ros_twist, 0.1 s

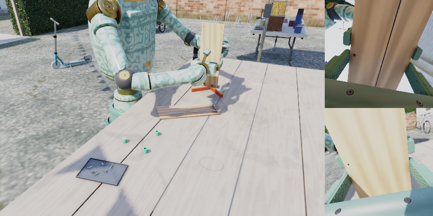R 495 2 228, 0 100 1, 100 0 0, 103. L 495 11 260, 0 -100 0, 100 0 0, 103. Base. Camera 778 -1099 577, -39 79 -48, 90 44 0

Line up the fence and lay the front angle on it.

right_twist: {linear: {x: 0.000, y: 0.000, z: 0.000}, angular: {x: 0.00, y: 0.00, z: 0.00}}
right_gripper: {position: 0.093}
left_twist: {linear: {x: -0.001, y: -0.004, z: -0.007}, angular: {x: 0.00, y: 0.00, z: 0.00}}
left_gripper: {position: 0.110}
cmd_vel: {linear: {x: 0.000, y: 0.000}, angular: {z: 0.00}}
